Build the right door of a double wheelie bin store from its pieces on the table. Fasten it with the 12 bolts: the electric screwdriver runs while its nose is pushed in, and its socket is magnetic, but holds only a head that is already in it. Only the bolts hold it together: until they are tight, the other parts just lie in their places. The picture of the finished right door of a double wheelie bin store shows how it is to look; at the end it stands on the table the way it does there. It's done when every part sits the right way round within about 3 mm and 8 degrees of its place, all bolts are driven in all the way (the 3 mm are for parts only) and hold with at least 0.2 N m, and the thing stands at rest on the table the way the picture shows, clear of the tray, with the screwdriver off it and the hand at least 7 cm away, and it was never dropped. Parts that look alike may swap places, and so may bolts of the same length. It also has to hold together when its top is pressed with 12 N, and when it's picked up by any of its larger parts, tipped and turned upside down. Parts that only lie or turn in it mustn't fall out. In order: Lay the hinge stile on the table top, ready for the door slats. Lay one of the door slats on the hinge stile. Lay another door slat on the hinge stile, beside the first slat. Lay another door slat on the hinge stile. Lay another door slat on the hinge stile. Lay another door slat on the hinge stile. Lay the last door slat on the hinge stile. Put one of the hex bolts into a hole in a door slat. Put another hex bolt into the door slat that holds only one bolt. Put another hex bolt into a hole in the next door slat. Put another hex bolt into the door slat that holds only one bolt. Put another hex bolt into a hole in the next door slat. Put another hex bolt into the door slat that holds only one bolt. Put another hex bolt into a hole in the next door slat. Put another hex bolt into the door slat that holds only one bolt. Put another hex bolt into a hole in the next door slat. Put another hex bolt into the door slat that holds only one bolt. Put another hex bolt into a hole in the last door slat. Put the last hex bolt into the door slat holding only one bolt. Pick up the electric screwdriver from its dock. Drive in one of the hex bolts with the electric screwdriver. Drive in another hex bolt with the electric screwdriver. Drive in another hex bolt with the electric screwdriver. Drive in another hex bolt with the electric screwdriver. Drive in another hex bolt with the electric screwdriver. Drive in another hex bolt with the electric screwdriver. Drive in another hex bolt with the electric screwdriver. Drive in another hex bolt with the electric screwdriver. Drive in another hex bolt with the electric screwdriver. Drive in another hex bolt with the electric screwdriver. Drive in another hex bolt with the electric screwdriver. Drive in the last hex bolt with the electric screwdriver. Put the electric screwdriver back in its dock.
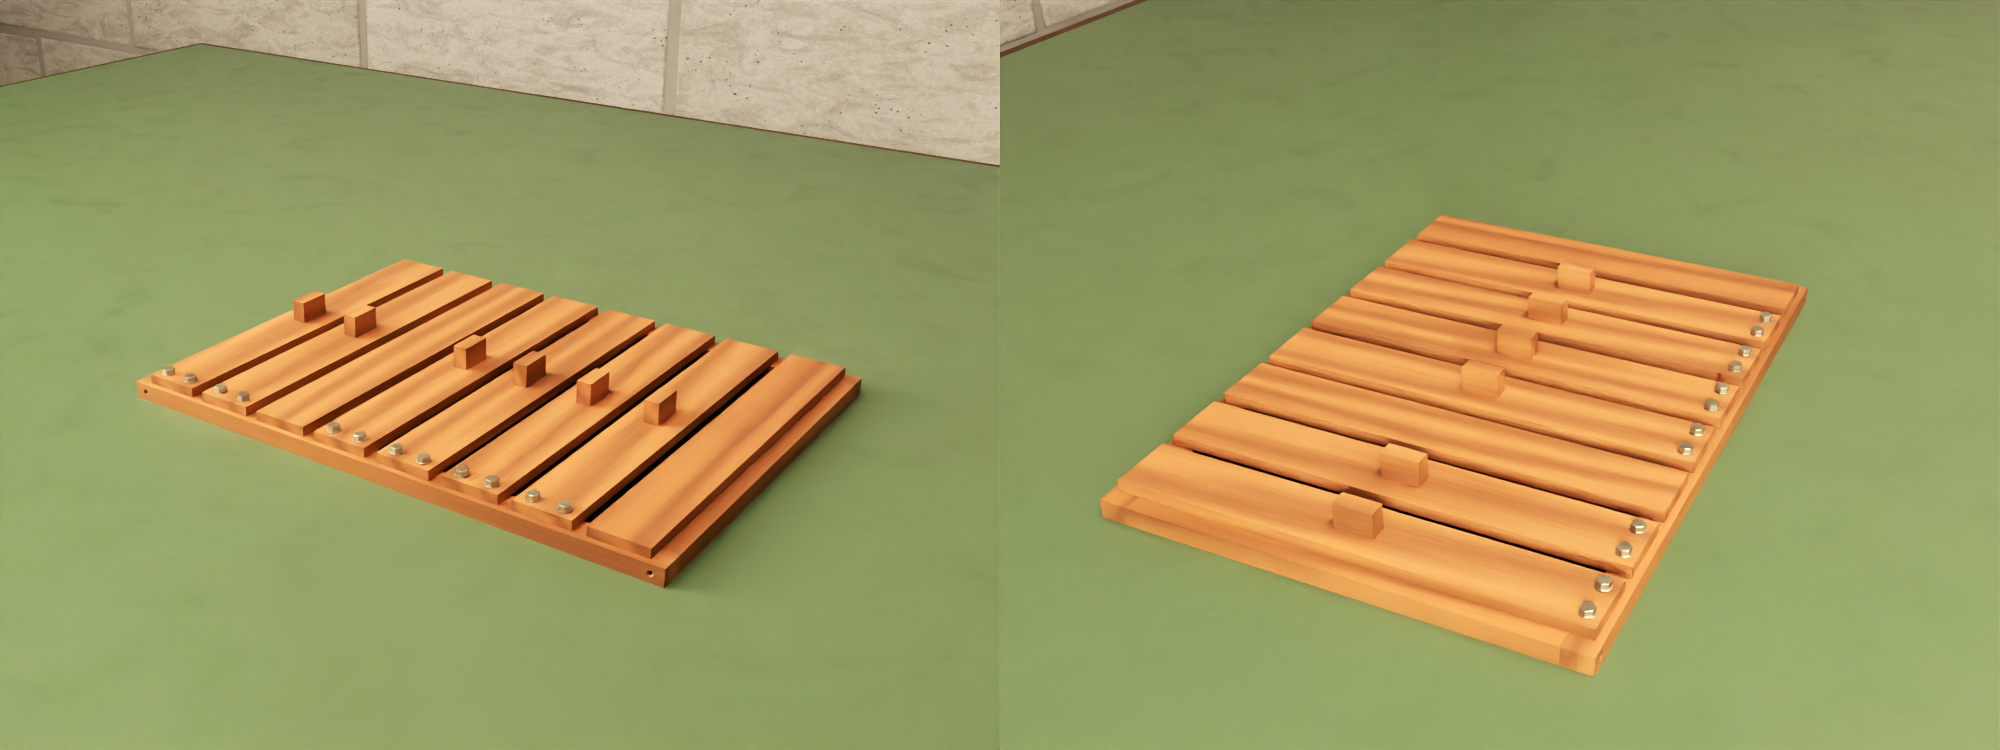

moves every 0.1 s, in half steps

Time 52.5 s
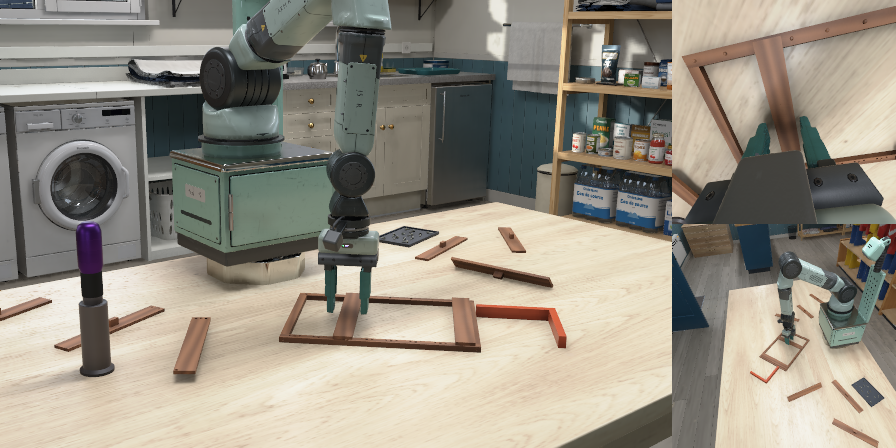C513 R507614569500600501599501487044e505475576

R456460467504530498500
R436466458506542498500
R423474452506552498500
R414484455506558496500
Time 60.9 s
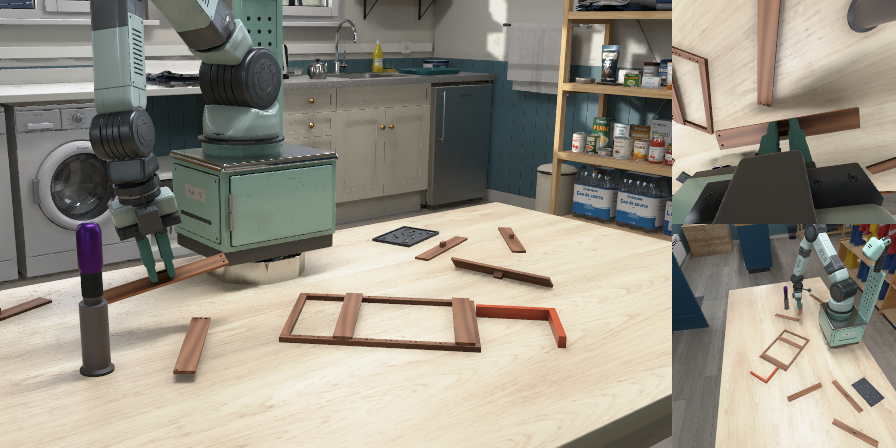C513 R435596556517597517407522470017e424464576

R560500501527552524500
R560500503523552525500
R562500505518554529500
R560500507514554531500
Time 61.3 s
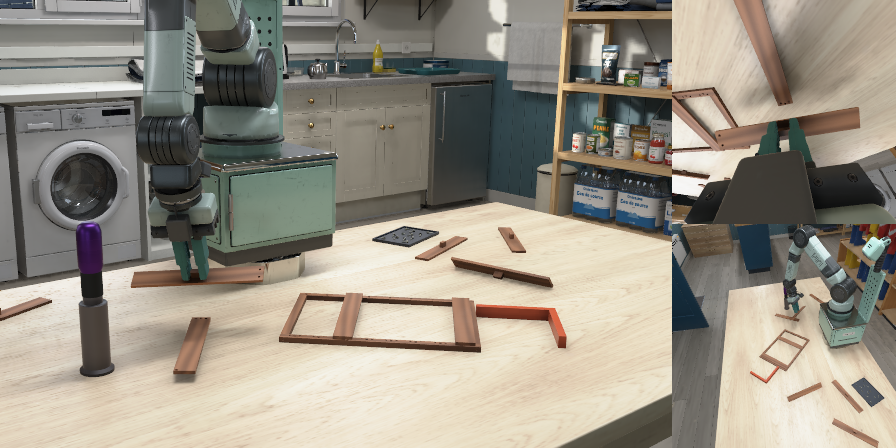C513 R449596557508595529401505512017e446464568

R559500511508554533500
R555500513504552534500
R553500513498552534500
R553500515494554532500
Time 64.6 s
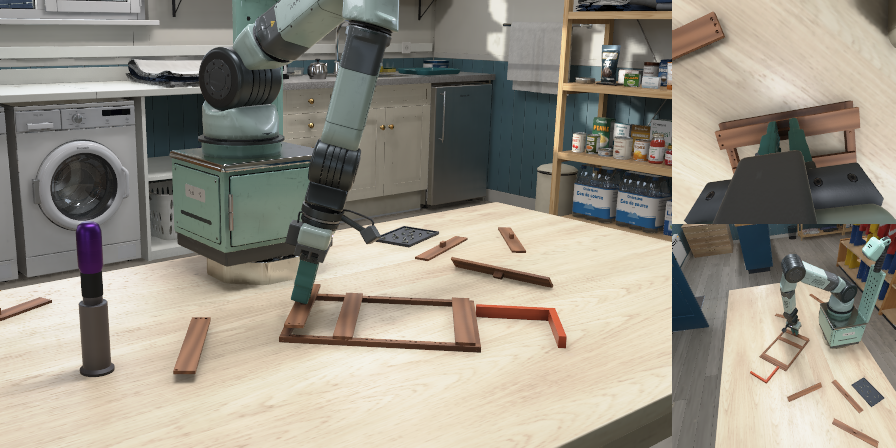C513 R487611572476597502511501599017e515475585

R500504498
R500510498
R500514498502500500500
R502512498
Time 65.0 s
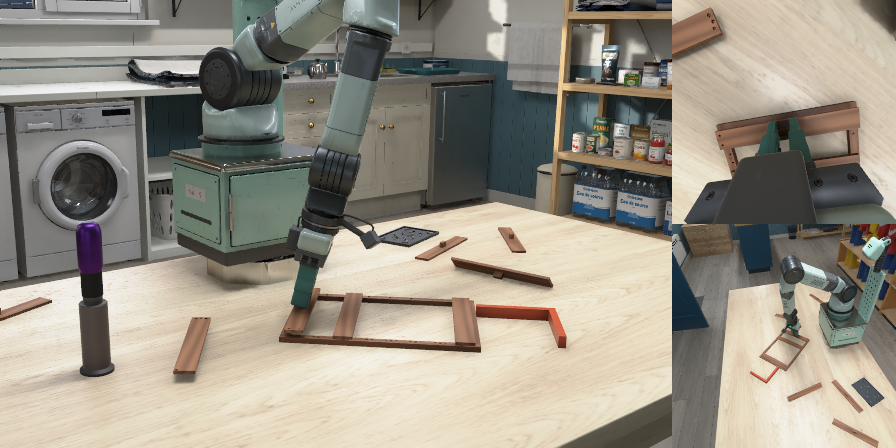C513 R487613572476597503511500599017e515477583

R502508500
R500506500
R500504500
R500502500
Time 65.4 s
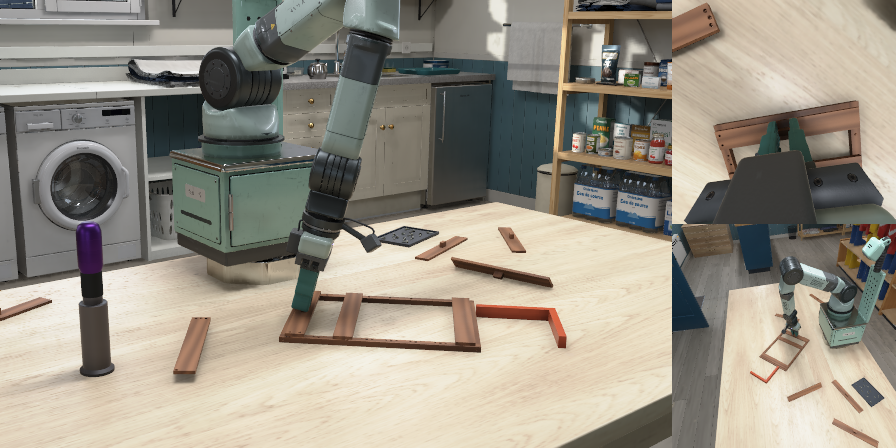C513 R488614572476597503511500599017e515478582

hold
hold
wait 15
R500502498500500500515
R500502498500500500511
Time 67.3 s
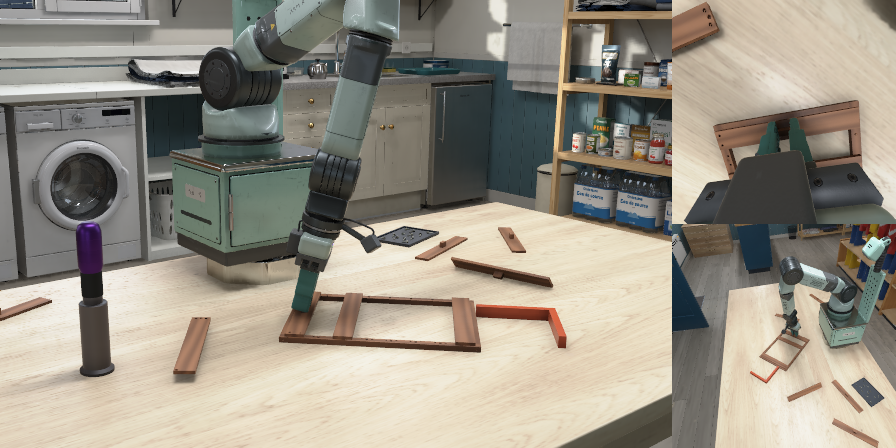C513 R488615571477597503511500599025e515478582

hold
hold
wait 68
R500498500
R498492502
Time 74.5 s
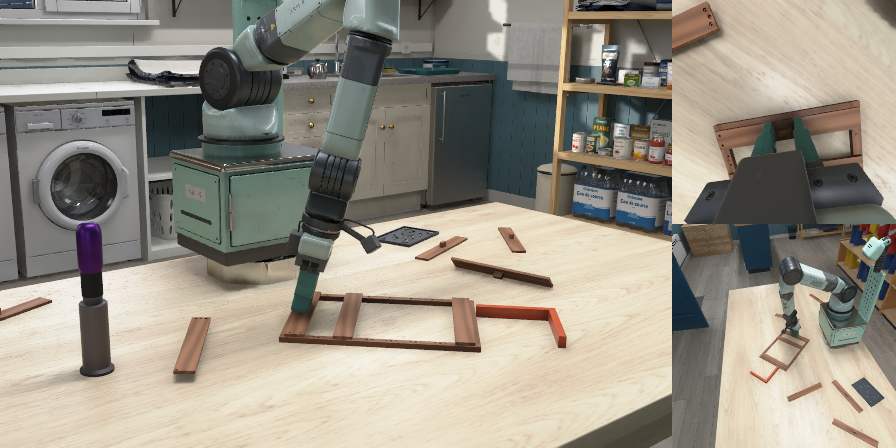C513 R488614571477597503511500599028e515478582

R498484500
R498472496502496500500
R495464488504488498494
R485466473506474494500
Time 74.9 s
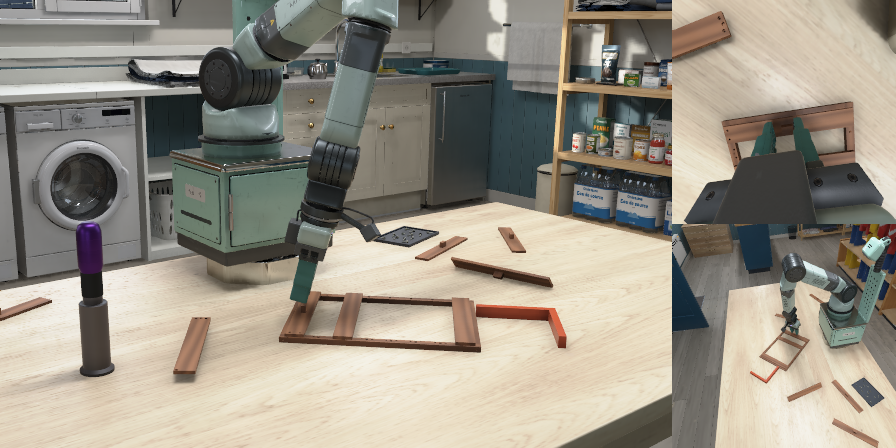C513 R487609570477597503507498600028e514473585

R476476463510460493500
R467484454513448491494
R459488448513440489500
R457494450513438489494
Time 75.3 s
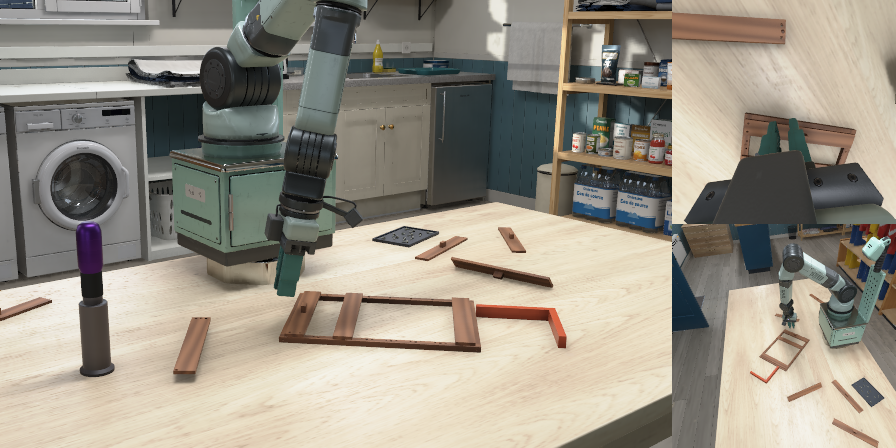C513 R480605560483598505469490595016e500469577

R457500450511440489500
R453504451507440488497
R447502451505438488500
R446500455505438488497
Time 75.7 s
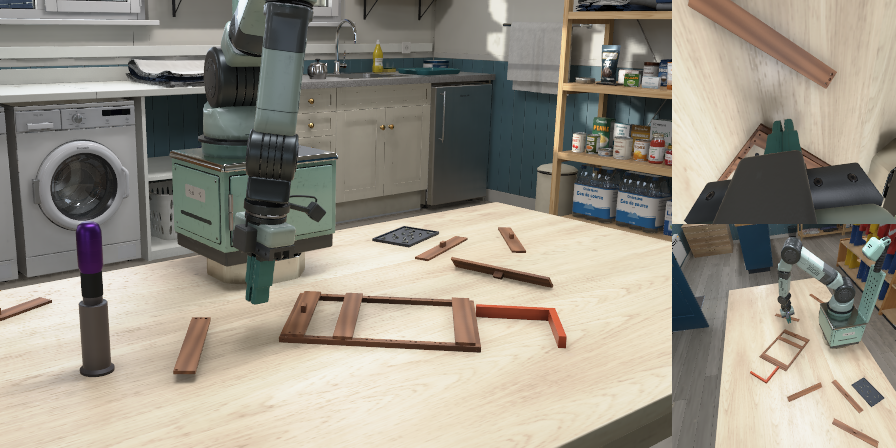C513 R470605550489599504429489570003e481468568

R440500457505436488500
R436504458503436490500
R432508460499438490500
R432512464499442490500
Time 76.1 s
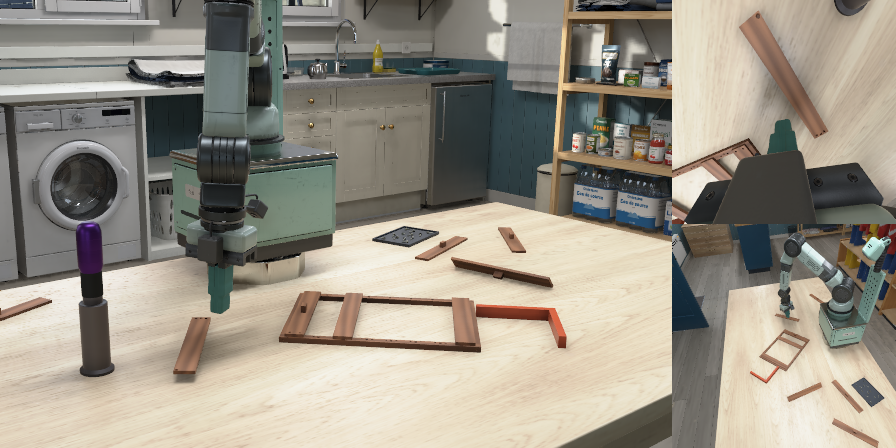C513 R456606541496600503404495529000e460469563

R430514468496444492500
R447514479496458496500
R465510488498474498500
R484504493500488498500
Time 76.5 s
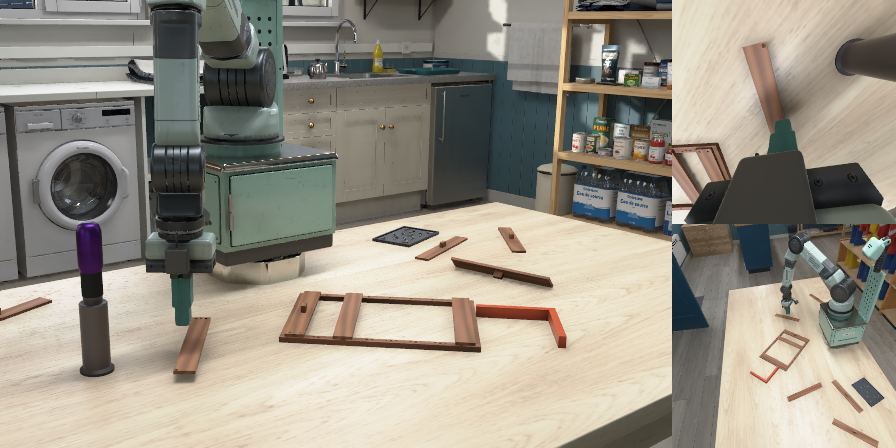C513 R444608535500600500400500497000e444473561

R494502498500496500500
hold
hold
hold
hold
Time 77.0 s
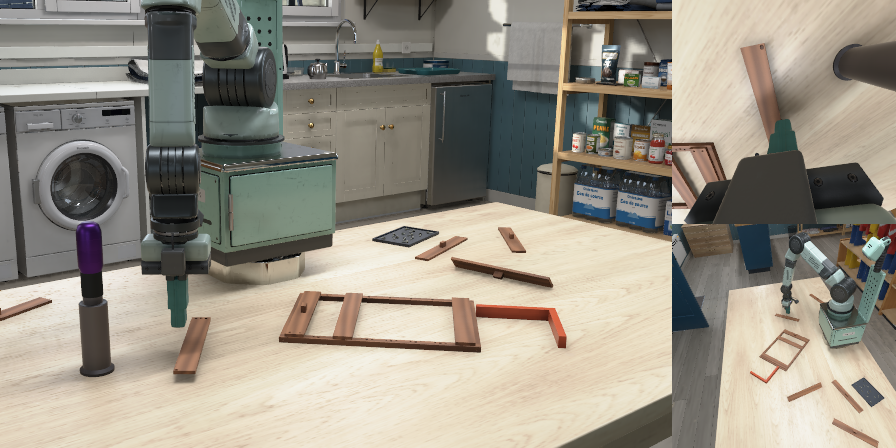C513 R444609535500600500400500495000e443473561

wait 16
R500502500
R500510500
R500520500
R498528498
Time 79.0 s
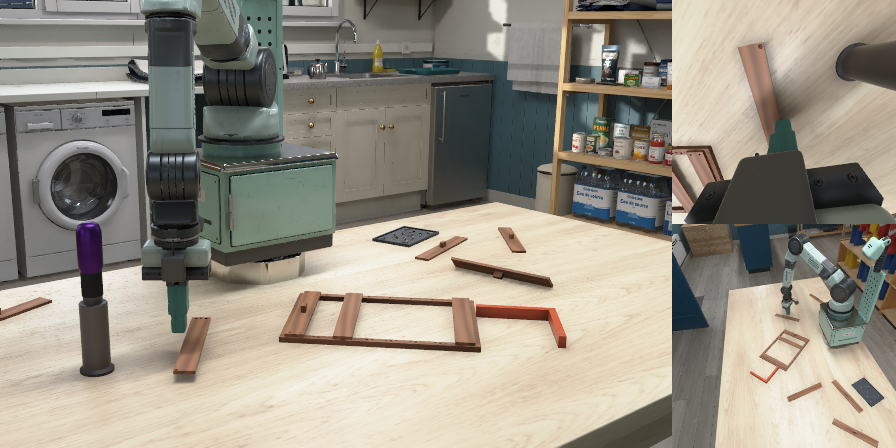C513 R444612535500600500400500495000e443475560

R498528498
R500520500
R500516500
R500512498
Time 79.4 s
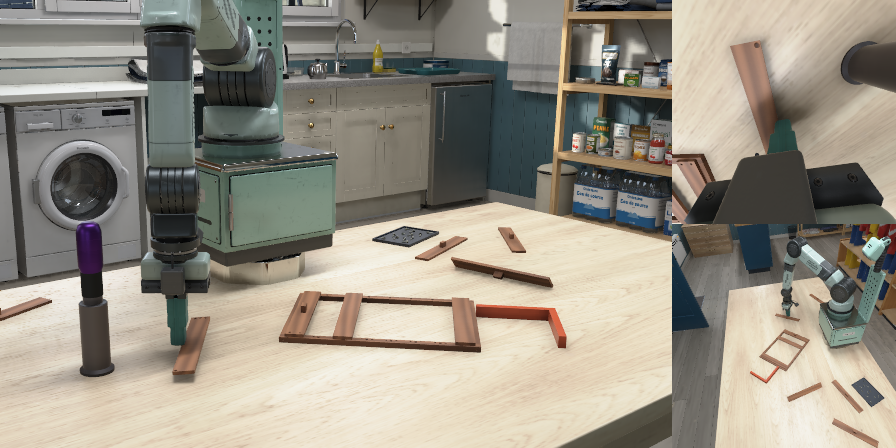C513 R443616535500600500400500495000e443479557

R502512498
R506514498
R504512498
hold
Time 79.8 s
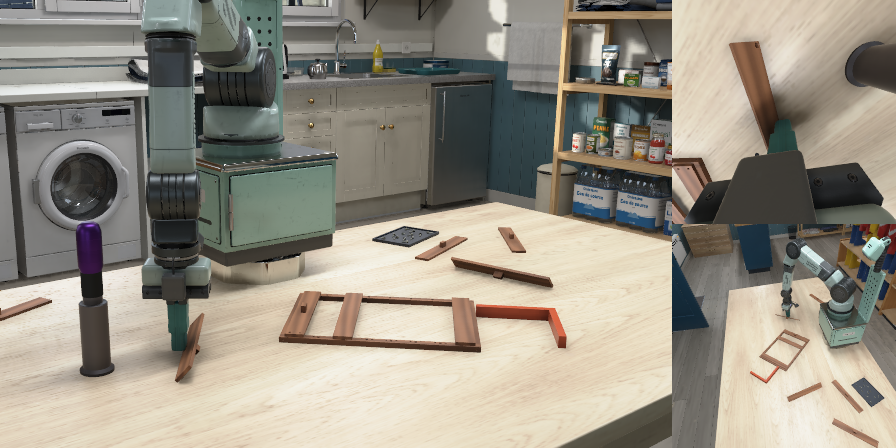C513 R443618535500600500400500495000e444481556

hold
R502502500
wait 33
R500500500
R496498500
R494492500
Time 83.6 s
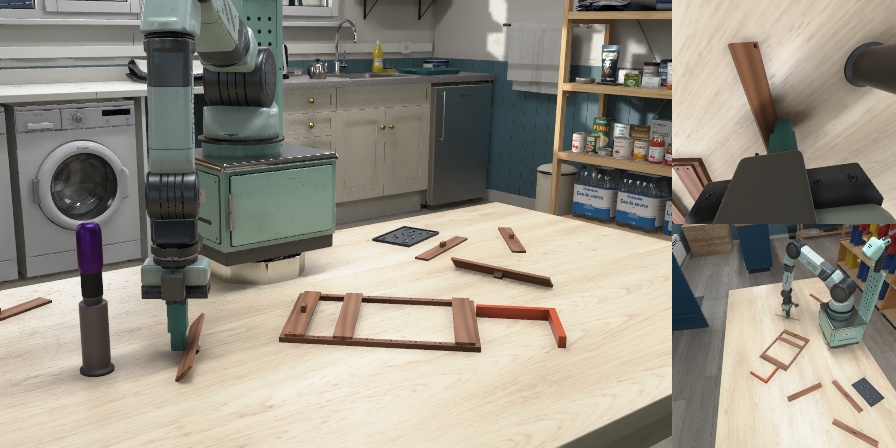C513 R443617535500600500400500495000e443481556

R492482500
R492474500
R498464498500500506500
R506460498501500516519
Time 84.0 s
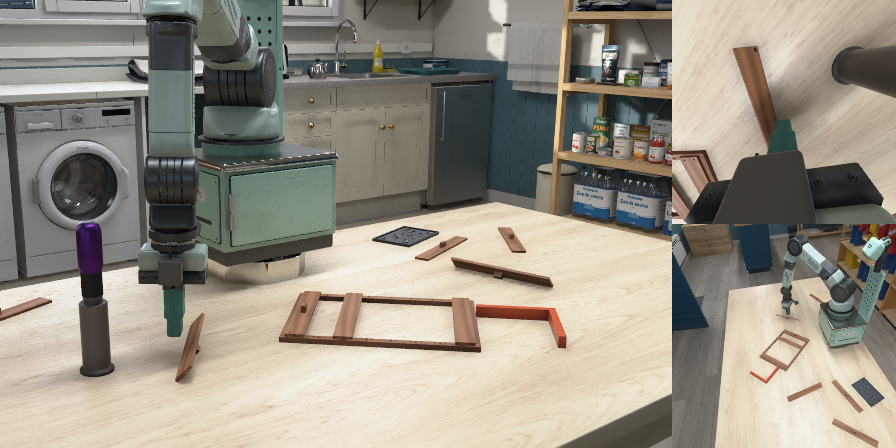C513 R442611534497600500400497495000e444476559

R516464501504500530500e616476506
R522470501504502542500
R524482499501500550500e684518512
R526494499499500554500e681544518
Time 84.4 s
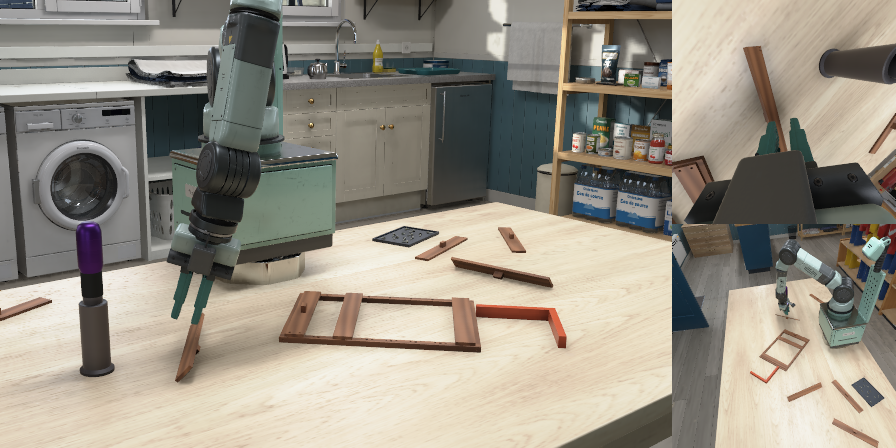C513 R447606534466594502406466495019e475475561

R530506500497500556500
R530514502495500554500
R522518499494498542500
R512514497494498528500
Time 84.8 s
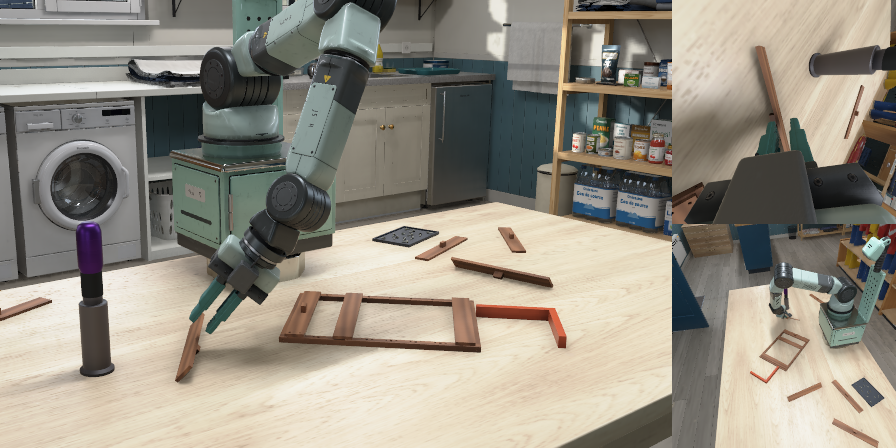C513 R452609534436577498423436496019e508490568

R508510498
R504504500500500504500
hold
hold
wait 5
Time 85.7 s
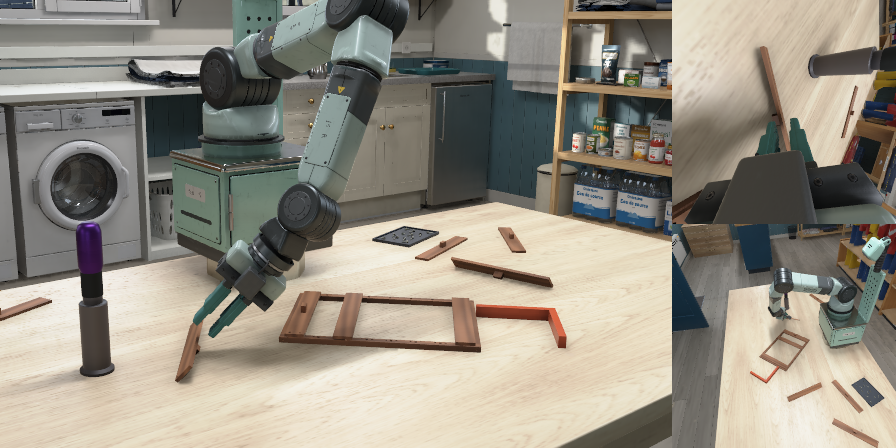C513 R453609534433574498426433497019e513495569

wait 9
R500500500500500500496
R498506500500498500500
R494514502500496500500
R490520503
